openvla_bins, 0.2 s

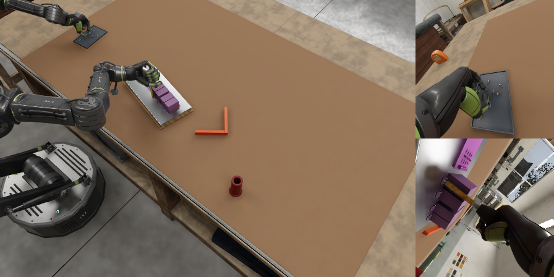R -183 -217 1270, 85 48 -20, 50 -67 54, 0, tips 36 64 103, 20 35 72, 6 34 72, -9 30 68, -20 29 66. L -604 -532 1639, 22 52 83, -16 85 -50, 0, tips 17 -36 106, 18 -58 108, 7 -43 74, -10 -40 66, -21 -39 60. Base. Camera 1863, 0 -54 -84

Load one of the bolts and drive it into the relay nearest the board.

129 130 130 128 128 128 0 128 128 128 128 128 128 127 128 128 128 128 128 128 128 128 128 128 128 128 128 128 0 128 128 128 128 128 128 128 128 128 128 128 128 128 128 128 128 128 128
